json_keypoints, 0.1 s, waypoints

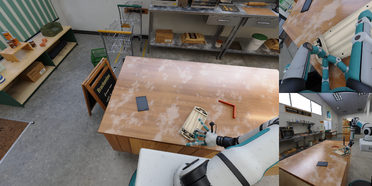R 380 -143 37, 38 70 -61, -29 -54 -79, 9, tips 0 -13 133, 110 -35 132, 7 10 133, -7 10 133, -110 -36 132. Base. Camera 16 196 900, 61 9 -78, 15 -99 0
{"arm": {"points": [334.9, -226.5, 110.5, 384.6, -135.4, 48.5, 376.1, -150.8, 25.8], "thumb": [0.0, -12.6, 132.7], "index": [109.7, -35.3, 132.3], "middle": [7.3, 10.1, 132.7], "ring": [-7.3, 9.7, 132.6], "little": [-110.0, -35.6, 131.6]}, "base": [0.0, 0.0, 0.000]}

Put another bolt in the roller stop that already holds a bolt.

{"arm": {"points": [334.7, -226.8, 112.0, 384.2, -135.9, 49.3, 375.3, -152.6, 25.5], "thumb": [0.0, -13.0, 132.9], "index": [112.6, -36.1, 129.7], "middle": [7.6, 10.6, 133.0], "ring": [-7.6, 10.3, 132.9], "little": [-111.9, -36.4, 129.6]}, "base": [-0.1, 0.6, 0.000]}
